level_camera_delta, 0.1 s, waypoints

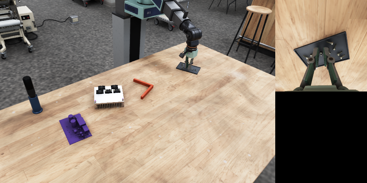R 369 697 1201, 4 100 5, -69 0 72, 12. Base. Camera 723, 3 61 79, 100 -4 0

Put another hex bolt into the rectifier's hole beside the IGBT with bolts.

R500513500500500500501 B500500500
